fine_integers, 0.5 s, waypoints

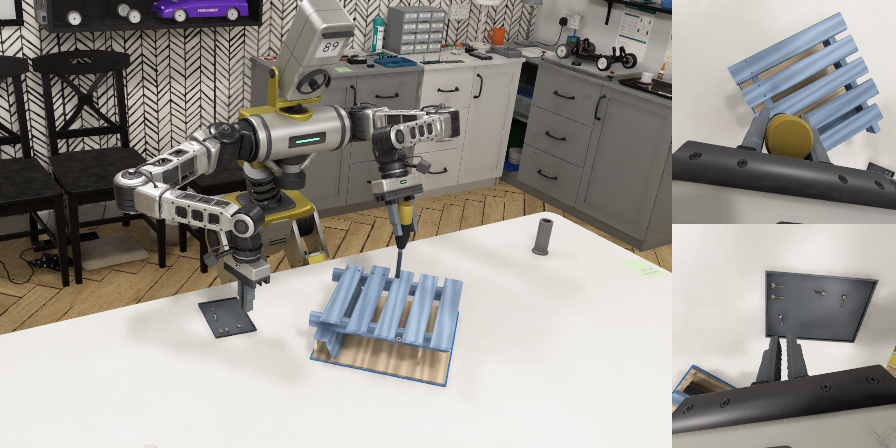R 402 -344 58, 0 1 -100, -99 -11 0, 9. L 525 0 225, 44 1 -90, 0 -100 -1, 36. Base. Camera 1645 -1066 944, -72 55 -42, 58 81 7
40157,-34379,5756,-23391,20916,63,883,52463,2,22492,-30549,-12,-7039,3615,0,0,0

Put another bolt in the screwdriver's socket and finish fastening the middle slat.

40195,-34385,5722,-23395,20919,73,942,52468,6,21794,-30570,19,-6973,2628,-4,6,1
